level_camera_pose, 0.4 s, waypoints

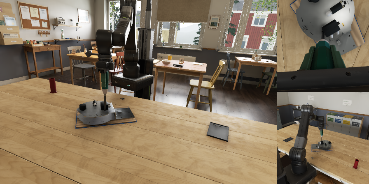R -157 258 817, -1 100 1, 15 -1 99, 31. Base. Camera 1227, 2 34 94, 100 -5 0
R461565454499600501515499599031 B500500500

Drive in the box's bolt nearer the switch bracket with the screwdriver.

R461564454499600501515500599021
